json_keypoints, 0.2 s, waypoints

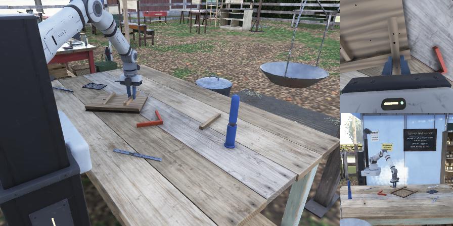R 432 -544 87, -1 1 -100, -77 -64 0, 18. Base. Camera -679 9 578, 73 -53 -44, -59 -81 0
{"arm": {"points": [433.3, -545.0, 207.5, 446.7, -531.5, 87.5, 417.6, -555.5, 87.5]}, "base": [0.0, 0.0, 0.000]}

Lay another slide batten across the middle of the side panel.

{"arm": {"points": [486.4, -550.3, 200.2, 493.4, -542.7, 80.3, 478.7, -556.4, 80.2]}, "base": [-0.2, 0.0, 0.000]}
